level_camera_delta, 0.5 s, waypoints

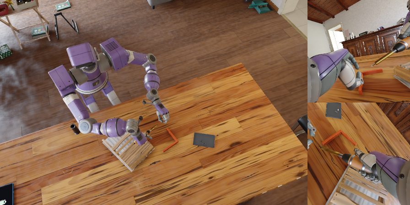R -204 1519 683, -29 88 39, 62 48 -62, 0, tips 66 96 78, 21 32 75, 5 28 62, -11 27 53. L -41 1539 800, 9 76 -65, -66 53 54, 3, tips 17 -34 106, 18 -60 108, 6 -43 74, -10 -40 66. Base. Camera 2397, -6 84 53, 100 7 0

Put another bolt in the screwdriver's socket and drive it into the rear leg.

R515464493454451492500t498500501i500500495m501502497r500502497 L462482456524540474501t500501500i500500500m500500500r500500499 B500500500
